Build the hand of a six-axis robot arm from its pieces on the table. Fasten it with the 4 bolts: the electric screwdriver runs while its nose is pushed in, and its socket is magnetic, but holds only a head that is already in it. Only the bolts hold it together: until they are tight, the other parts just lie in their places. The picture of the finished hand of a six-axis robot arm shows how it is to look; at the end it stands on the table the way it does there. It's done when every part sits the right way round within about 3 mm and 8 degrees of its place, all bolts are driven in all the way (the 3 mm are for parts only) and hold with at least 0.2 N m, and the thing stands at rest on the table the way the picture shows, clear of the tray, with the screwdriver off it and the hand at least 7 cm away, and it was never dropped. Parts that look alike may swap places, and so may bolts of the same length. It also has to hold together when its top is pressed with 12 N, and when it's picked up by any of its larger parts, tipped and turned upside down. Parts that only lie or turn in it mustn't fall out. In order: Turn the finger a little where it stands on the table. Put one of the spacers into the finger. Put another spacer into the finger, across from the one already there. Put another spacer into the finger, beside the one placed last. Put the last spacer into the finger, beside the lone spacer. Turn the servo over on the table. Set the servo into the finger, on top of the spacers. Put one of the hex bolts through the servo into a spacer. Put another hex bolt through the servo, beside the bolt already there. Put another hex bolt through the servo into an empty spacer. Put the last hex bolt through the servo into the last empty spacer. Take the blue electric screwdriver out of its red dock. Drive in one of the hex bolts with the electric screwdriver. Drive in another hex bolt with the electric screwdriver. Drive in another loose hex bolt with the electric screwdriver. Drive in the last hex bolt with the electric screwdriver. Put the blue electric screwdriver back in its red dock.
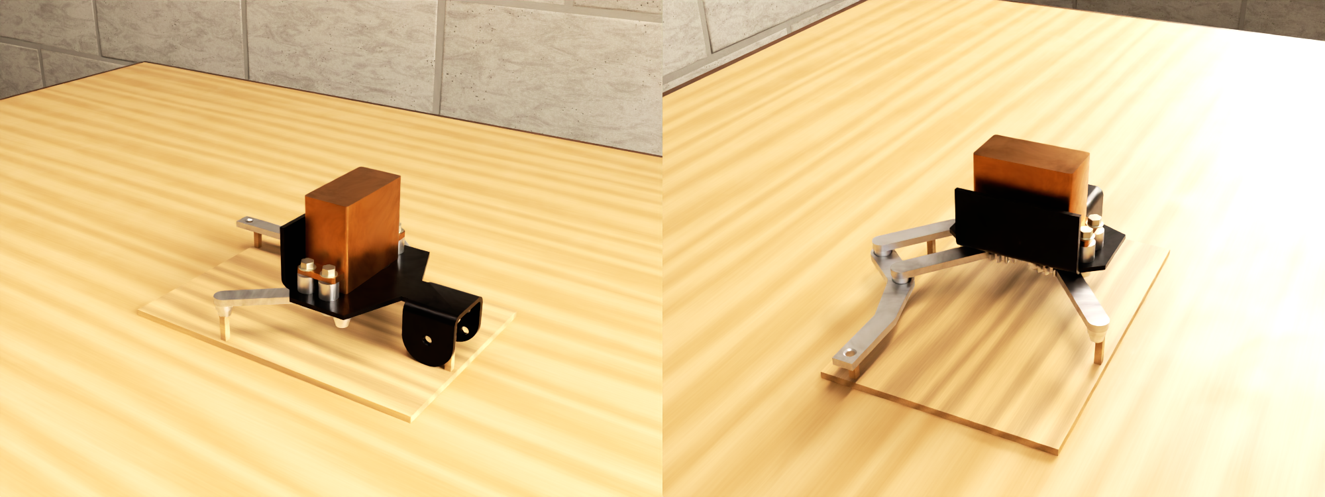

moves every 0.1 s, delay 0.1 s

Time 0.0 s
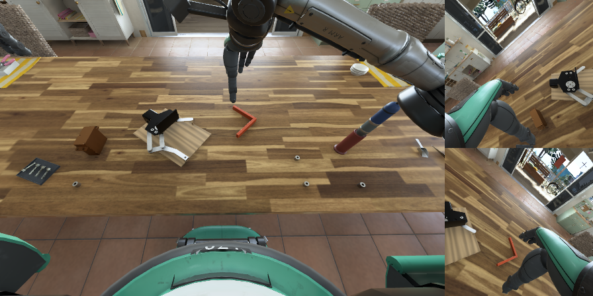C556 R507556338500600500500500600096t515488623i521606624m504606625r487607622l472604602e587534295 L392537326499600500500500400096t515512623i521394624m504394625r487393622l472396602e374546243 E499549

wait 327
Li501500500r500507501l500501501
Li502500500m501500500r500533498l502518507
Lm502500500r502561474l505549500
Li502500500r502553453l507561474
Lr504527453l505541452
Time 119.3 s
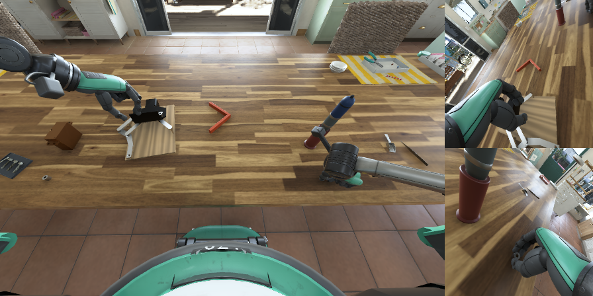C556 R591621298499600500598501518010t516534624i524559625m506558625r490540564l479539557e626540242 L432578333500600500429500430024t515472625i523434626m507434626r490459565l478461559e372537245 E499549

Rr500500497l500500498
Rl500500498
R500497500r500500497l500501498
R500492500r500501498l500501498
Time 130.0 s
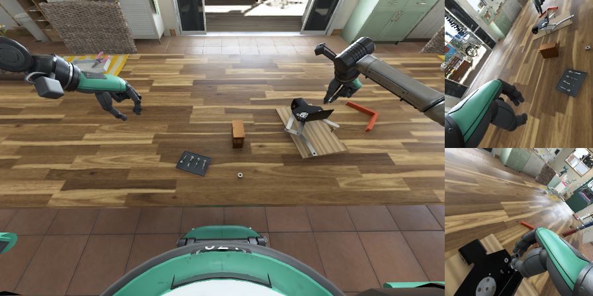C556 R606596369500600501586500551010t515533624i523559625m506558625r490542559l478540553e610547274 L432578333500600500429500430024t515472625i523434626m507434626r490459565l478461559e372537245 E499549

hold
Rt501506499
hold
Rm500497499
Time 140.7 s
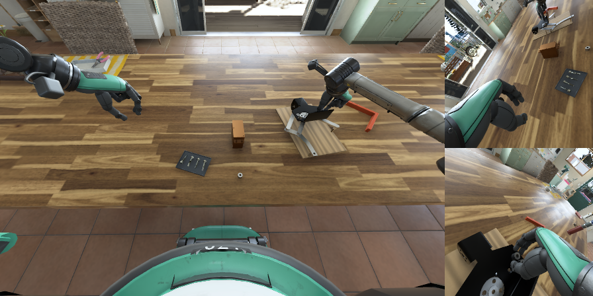C556 R607608370500600501586500551021t514528624i523565625m506564625r490541560l478540554e609550274 L432577333500600500429500430024t515472625i523434626m507434626r490459565l478461559e372537245 E499549

Rr500500504l501498503
Rr500500502l500499504
Rr500500502
hold
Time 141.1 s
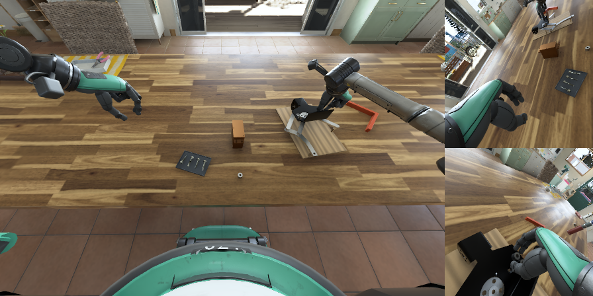C556 R607607370500600501586500551023t514528624i523566625m506566625r490540565l478539559e609550274 L432577333500600500429500430024t515472625i523434626m507434626r490459565l478461559e372537245 E499549

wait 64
R500497500
R500490500
R500481500
R500473500
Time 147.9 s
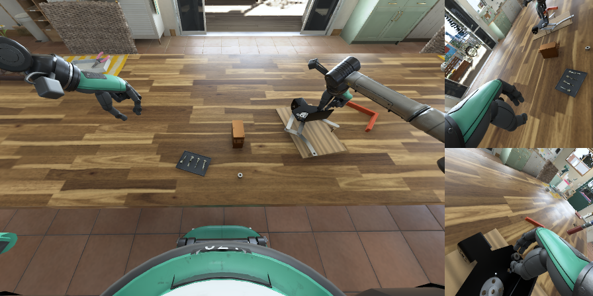C556 R607606370500600501586500551023t514528624i523566625m506566625r490540566l478539559e609550274 L432578333500600500429500430024t515472625i523434626m507434626r490459565l478461559e372537245 E499549

R500470500
R500475500
R500484499499500500500
R500492500
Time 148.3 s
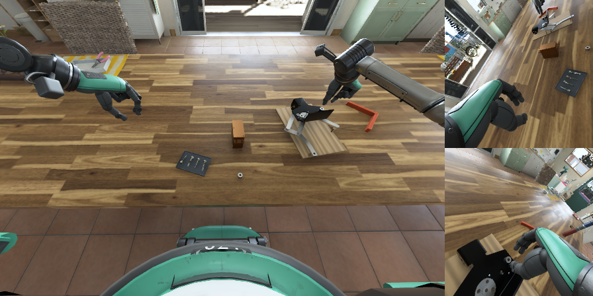C556 R607595370500600501586499551023t514528624i523566625m506566625r490540566l478539559e610546274 L432577333500600500429500430024t515472625i523434626m507434626r490459565l478461559e372537245 E499549

R501497500
hold
hold
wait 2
B500495500
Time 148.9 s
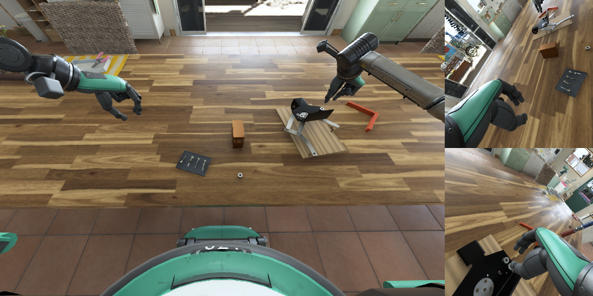C556 R607594370500600500586500551023t514528624i523566625m506566625r490540566l478539559e610546274 L432578333500600500429500430024t515472625i523434626m507434626r490459565l478461559e372537245 E499549

B500485500
B500472500
B500461500
B500452500
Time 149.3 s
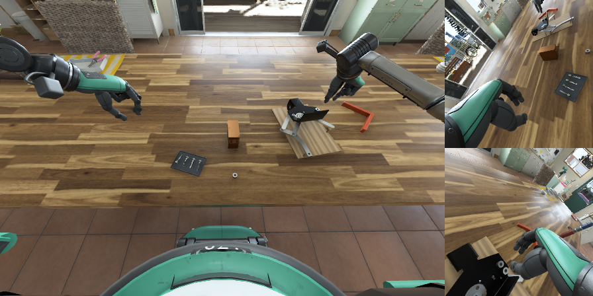C556 R607593370501600500586499551023t514528624i523566625m506566625r490540566l478539559e609546274 L432578333500600500429500430024t515472625i523434626m507434626r490459565l478461559e372537245 E499549

B500445500
B500441501
B500439501
B500440500
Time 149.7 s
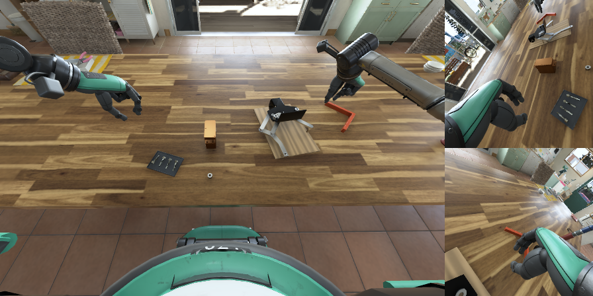C556 R607594369500600500586500551023t514528624i523566625m506566625r490540566l478539559e607546274 L432578333500600500429500430024t515472625i523434626m507434626r490459565l478461559e370537245 E499549

B500444500
B501450500
B501459500
B500469500
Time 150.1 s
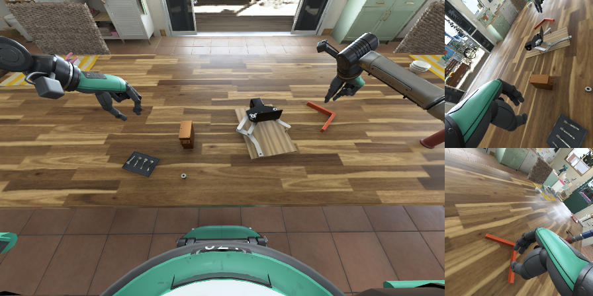C556 R607594370500600500586500551023t514528624i523566625m506566625r490540566l478539559e607546274 L432577333499600500429500430024t515472625i523434626m507434626r490459565l478461559e369537245 E499549

B500482500
hold
hold
hold
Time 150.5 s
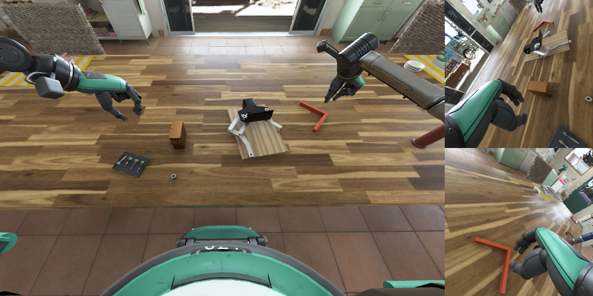C556 R607594370500600500586500551023t514528624i523566625m506566625r490540566l478539559e609546274 L432577333499600500429499430024t515472625i523434626m507434626r490459565l478461559e372537245 E499549

hold
hold
hold
hold
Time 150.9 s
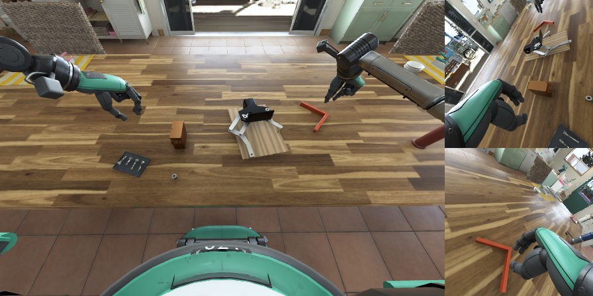C556 R607594369500600500586500551023t514528624i523566625m506566625r490540566l478539559e610546274 L432577333500600500429500430024t515472625i523434626m507434626r490459565l478461559e372537245 E499549

hold
hold
hold
hold
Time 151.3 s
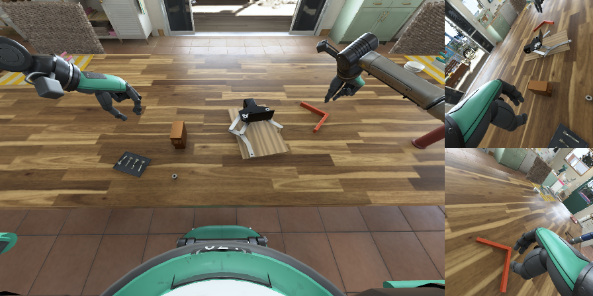C556 R607594369500600500586500551023t514528624i523566625m506566625r490540566l478539559e610546274 L432578333500600500429500430024t515472625i523434626m507434626r490459565l478461559e373537245 E499549

hold
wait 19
L501500499500501500500
L504504495500504500500
L509509489500509500500t500501500m500499500
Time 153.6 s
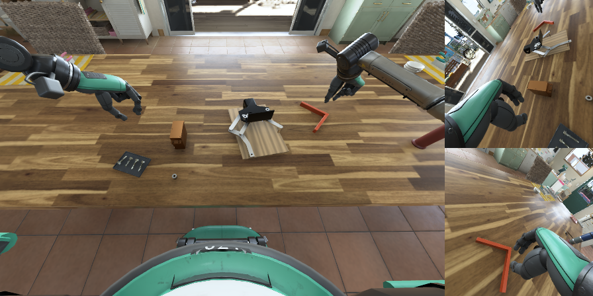C556 R607594369500600500586500551023t514528624i523566625m506566625r490540566l478539559e610546274 L432578333500600500429500430024t515472625i523434626m507434626r490459565l478461559e372537245 E499549

L516516480500517500500
L522522473500523500500i501499500m500498500
L526526469500526500500
L527528468500527500500t500501500
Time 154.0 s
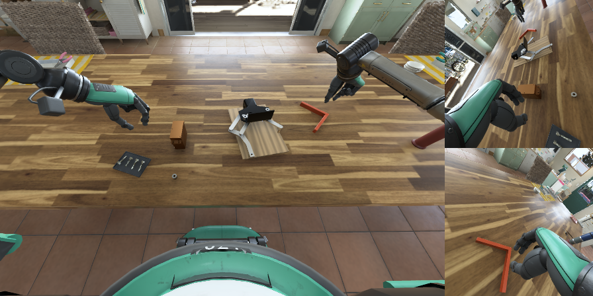C556 R607594370500600500586500551023t514528624i523566625m506566625r490540566l478539559e610546274 L437583326499600500416499446025t515473625i523434626m507433626r490459565l478461559e372537244 E499549

L527528467500528500500i500499499m500499499
L526527467500528500500
L526528468499528500500t501501500i500498500
L525530469499527500500t501502500m500499500
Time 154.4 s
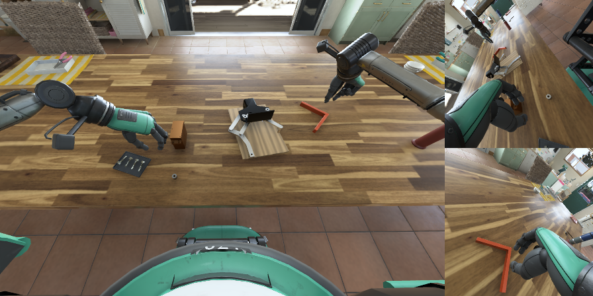C556 R607594369500600500586500551023t514528624i523566625m506566625r490540566l478539559e610546274 L448595313499600501402499483027t514474625i524433625m507432625r490459565l478461559e373542245 E499549

L522532475500522500500
L516532481500517500500t500501500
L509528489
L503521496500503500500
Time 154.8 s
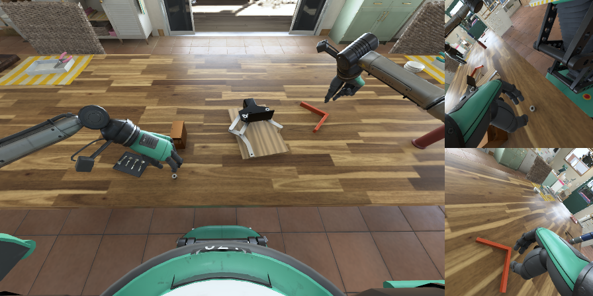C556 R607594369500600500586500551023t514528624i523566625m506566625r490540566l478539559e610546274 L457608302499600501401499515030t515476625i524431626m507431625r490459565l478461559e376550249 E499549

L500511500
hold
hold
hold
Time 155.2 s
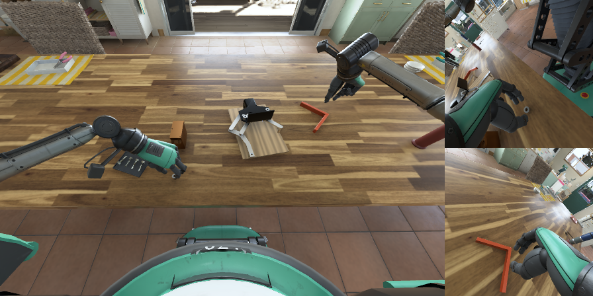C556 R607594370500600500586500551023t514528624i523566625m506566625r490540566l478539559e610546274 L457613301499600501402499517030t515476625i524431626m507431625r490459565l478461559e377553249 E499549

hold
hold
hold
hold
L500500500
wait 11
L500503500
L501511500499501499500
L501518500
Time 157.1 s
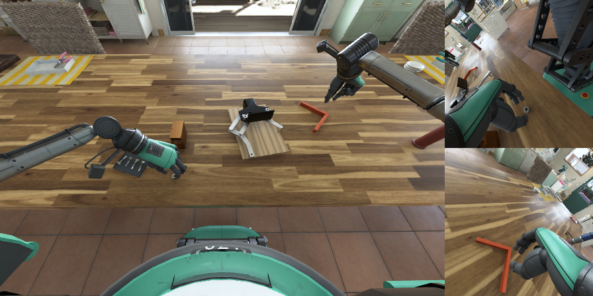C556 R607594370500600500586500551023t514528624i523566625m506566625r490540566l478539559e610546274 L457614301499600501402499517030t515476625i524431626m507431625r490459565l478461559e377553249 E499549

L501518500
L501513500
hold
L500502500
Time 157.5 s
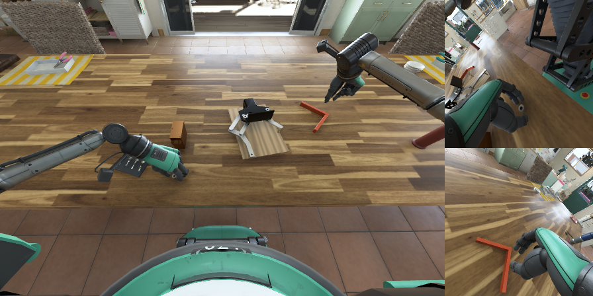C556 R607594369500600500586500551023t514528624i523566625m506566625r490540566l478539559e610546274 L458621301500600500402500518030t515476625i524431626m507431625r490459565l478461559e379556250 E499549

hold
Lt500494500i500506500m500504501
hold
Lt500494500i500507500m500505500
Lt500495500i500506500m500506500
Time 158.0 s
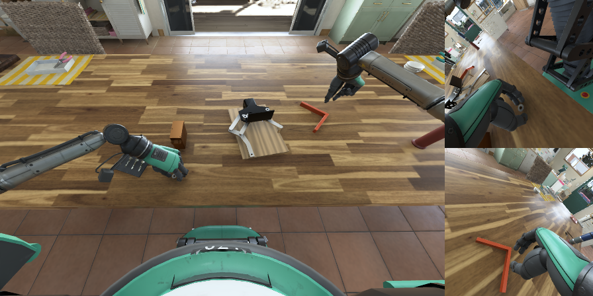C556 R607594369500600500586500551023t514528624i523566625m506566625r490540566l478539559e610546274 L458621301500600500402500518022t515472625i524436626m507434626r490459565l478461559e379556250 E499549

Lt500495500i500506500m500506500
Lt500495500m500506500
Lt500498499i499502499m500502499
Lt500494497i499504498m499502498r500500499l501500499
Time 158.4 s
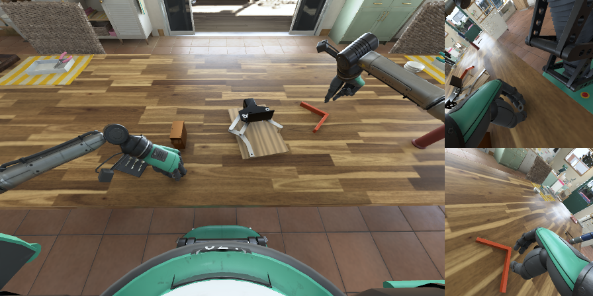C556 R607594369500600500586500551023t514528624i523566625m506566625r490540566l478539559e610546274 L458621301500600500402500518011t515467625i524441626m507440626r490459565l478461559e379556250 E499549

Lt501493497r500500497l501500497
Lt501492498i499504499m500503499
Lt501494499r500500497l500500498
Li499505499r500500497l500500498
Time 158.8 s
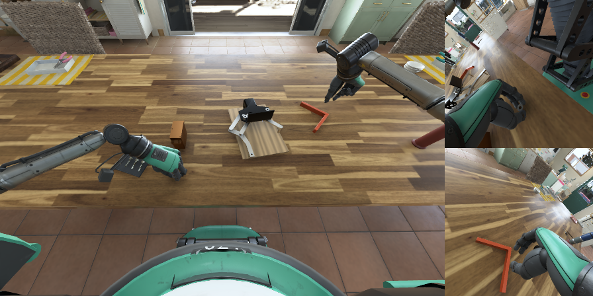C556 R607594369500600500586500551023t514528624i523566625m506566625r490540566l478539559e610546274 L458621301500600500402500518009t515466624i524442625m506441625r490460563l479460557e379556250 E499549

Ll500500498
Lt501493498r500499497l500499498
Ll500499498
hold
Lr500499499
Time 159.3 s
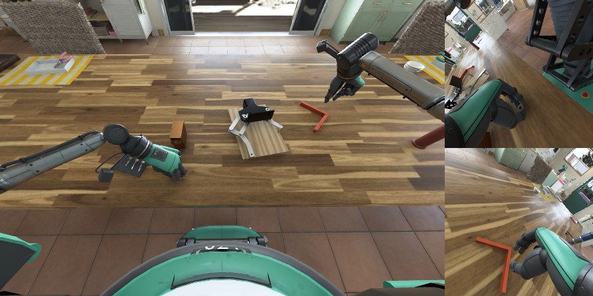C556 R607594369500600500586500551023t514528624i523566625m506566625r490540566l478539559e610546274 L458621301500600500402500518009t515466624i524442626m506441625r490459559l479460554e379556250 E499549

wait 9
Lm500502499
hold
hold
hold
hold
hold
hold
hold
hold
L500498499
L500491499
L501481501500499500500
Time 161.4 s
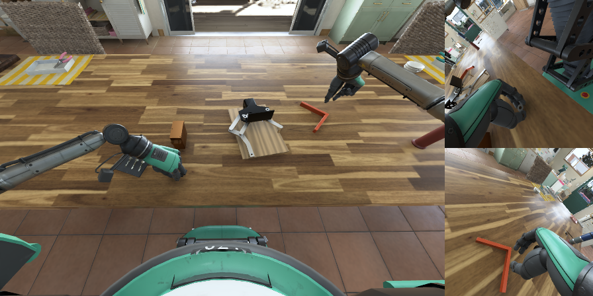C556 R607594369500600500586500551023t514528624i523566625m506566625r490540566l478539559e610546274 L458621301500600500402500518009t515466624i524442626m507441625r490458558l479459553e379556250 E499549

L508472509500497500500e500494508
L517468518500495500500
L528472527500492500500
L534479534500490500500i499505498
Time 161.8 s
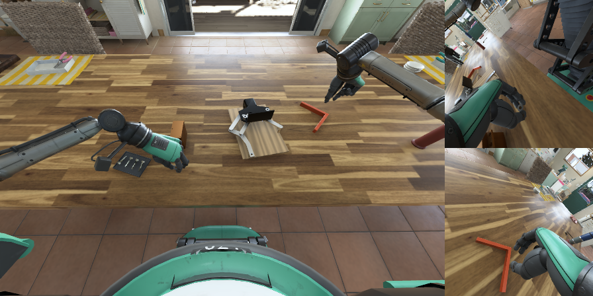C556 R607593370500600500586500551023t514528624i523566625m506566625r490540566l478539559e610546274 L462610306500600500401500513009t515466624i524442626m507441625r490458558l479459553e379555253 E499549

L538484538500488500500t502494498
L539486538500488500500
L539487538501488500500
L539487538501488500500
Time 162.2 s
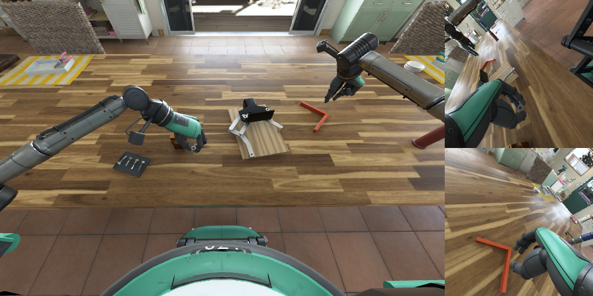C556 R607594369500600500586500551023t514528624i523566625m506566625r490540566l478539559e610546274 L478603321500600499400500497009t516466624i524443625m507441625r490458558l479459553e390562267 E499549

L539487538501488500500
L539487538501488500500t501493499
L539487538501488500500
L539487538501488500500
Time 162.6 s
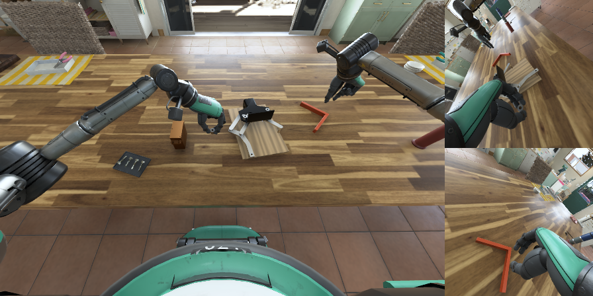C556 R607594369500600500586500551023t514528624i523566625m506566625r490540566l478539559e610546274 L494598336499600499402499480009t516466624i524443625m507441625r490458558l479459553e404564280 E499549

L539487538501488500500e539490527
L540487538501488500500
L539488538501488500500
L537490537501488500500
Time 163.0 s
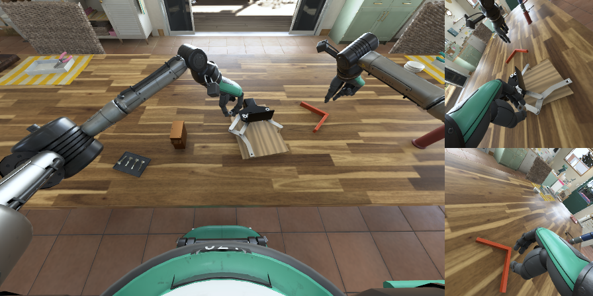C556 R607594369500600500586500551023t514528624i523566625m506566625r490540566l478539559e610546274 L510593351499600499407499464009t516466625i524443625m507441625r490458558l479459553e421560292 E499549

L532495533502490499500
L527502528502491499500t500493498
L516511517
L507515507
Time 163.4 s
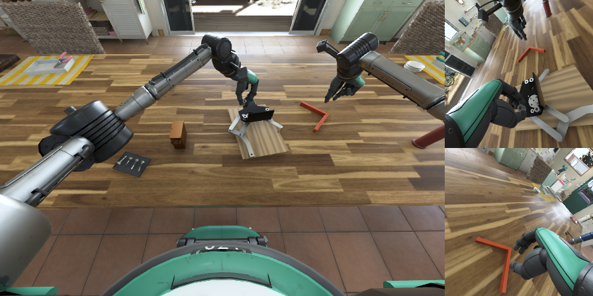C556 R607594369500600500586500551023t514528624i523566625m506566625r490540566l478539559e610546274 L523591364500600499412500452009t515466625i524443625m507441625r490458558l479459553e438555297 E499549

L500514501m500502500
Lt501493498
Li499504499
hold
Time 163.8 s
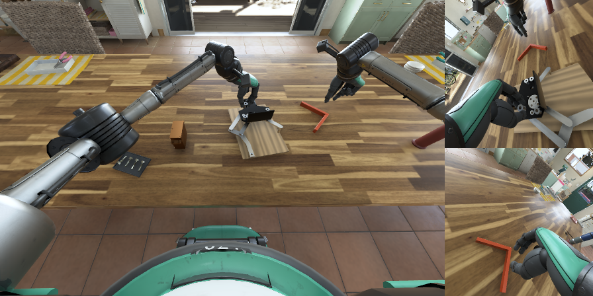C556 R607594369500600500586500551023t514528624i523566625m506566625r490540566l478539559e610546274 L524596365500600500412500452009t515466625i524443625m507441626r490458558l479459553e441557297 E499549

hold
hold
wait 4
Lt502494498
hold
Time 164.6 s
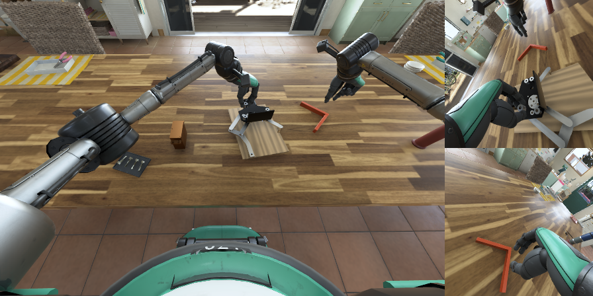C556 R607594369500600500586500551023t514528624i523566625m506566625r490540566l478539559e610546274 L524596365500600500412500452009t515466624i524442626m507440626r490458558l479459553e441557297 E499549

hold
Lt501494498
hold
hold
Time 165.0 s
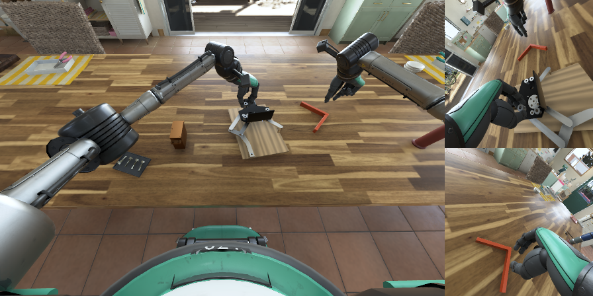C556 R607594369500600500586500551023t514528624i523566625m506566625r490540566l478539559e610546274 L524596365500600500412500452009t516466624i524442626m507441626r490458558l479459553e441557297 E499549

hold
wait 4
L500502500m499503498
L499509499
L499515498t500494499m500502499
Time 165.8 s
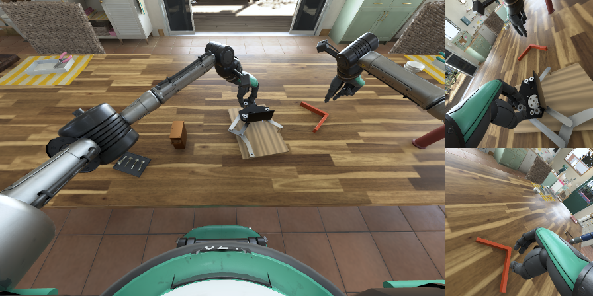C556 R607594369500600500586500551023t514528624i523566625m506566625r490540566l478539559e610546274 L524596365500600500412500452009t516466624i524442626m506441626r490458558l479459553e441557297 E499549

L499517498
L500516499
L500515500
L500513500
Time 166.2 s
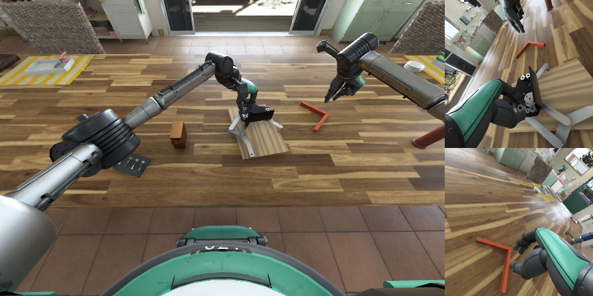C556 R607594369500600500586500551023t514528624i523566625m506566625r490540566l478539559e610546274 L523602364500600500412500452009t515466625i524443626m506441625r490458558l479459553e441560296 E499549

hold
hold
hold
hold
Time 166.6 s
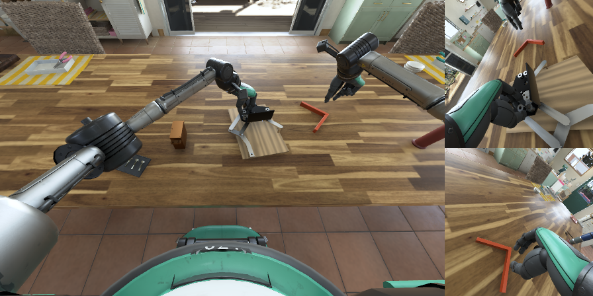C556 R607594369500600500586500551023t514528624i523566625m506566625r490540566l478539559e610546274 L523606364500600500412500452009t515466625i524443626m506441625r490458558l479459553e442561295 E499549

hold
hold
L500500499
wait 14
L500501500
L500503500
L500503500
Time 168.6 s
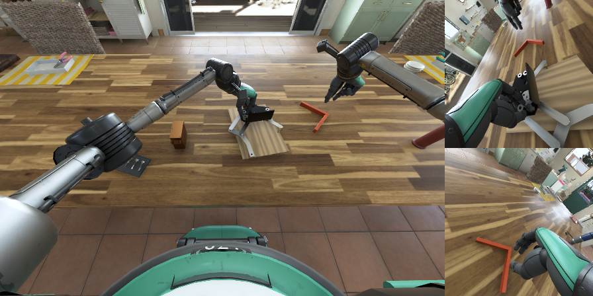C556 R607594369500600500586500551023t514528624i523566625m506566625r490540566l478539559e610546274 L523606364500600500412500452009t515466625i524443626m506441625r490458558l479459553e441561295 E499549

L499502500
L499502500
hold
L500501499
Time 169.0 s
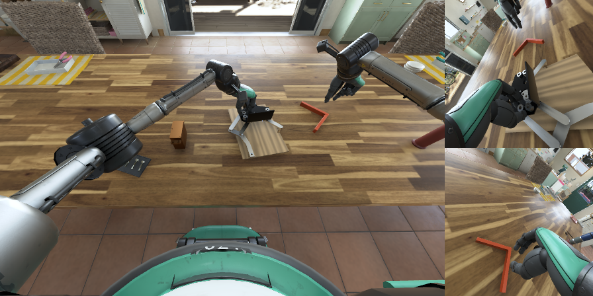C556 R607594369500600500586500551023t514528624i523566625m506566625r490540566l478539559e610546274 L523607364500600500412500452009t515466625i524443626m506441625r490458558l479459553e442561295 E499549

hold
Lm500501500
L500500500
hold
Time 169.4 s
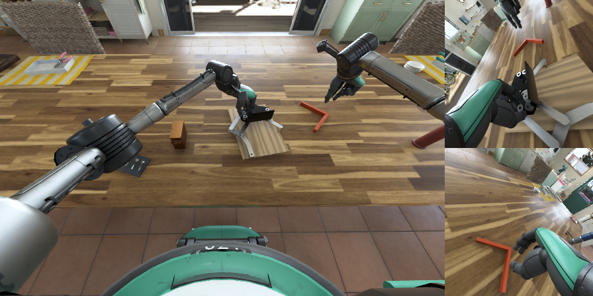C556 R607594369500600500586500551023t514528624i523566625m506566625r490540566l478539559e610546274 L523607364500600500412500452009t515466625i524443626m506441626r490458558l479459553e442562295 E499549

Lm500502499
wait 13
Lt500496499i499503499m500501500
Lt500499500i500501500m500501500
Lt500501500i500499500m500499500
Lt500501500i500498500m500498500
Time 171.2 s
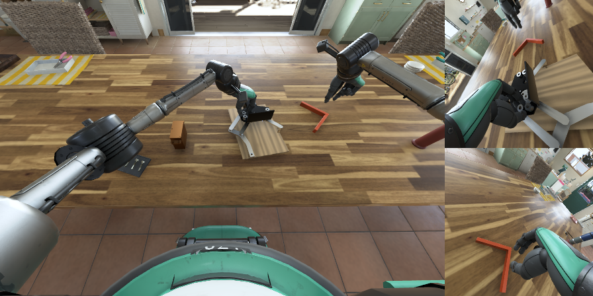C556 R607594369500600500586500551023t514528624i523566625m506566625r490540566l478539559e610546274 L523607364500600500412500452012t515467625i524442626m506440626r490458558l479459553e442561295 E499549

Lt500502500i500498500m500497500
Lt500503500i500497500m500497500
Lt500505500i500493500m500495500r500500502l500500502
Lr500500503l500501504
Lt500502500r500500504l500501504
Lr500500502l500501504
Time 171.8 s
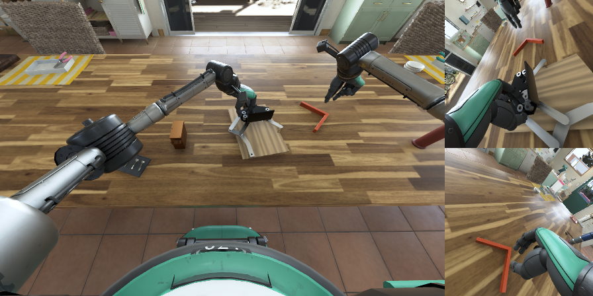C556 R607594369500600500586500551023t514528624i523566625m506566625r490540566l478539559e610546274 L523607364500600500412500452022t515472625i524435626m506434626r490458560l479460555e442562295 E499549

Lr500500502
Lr500500502
hold
Lr500500501
Lr500501501
hold
Lr500501501
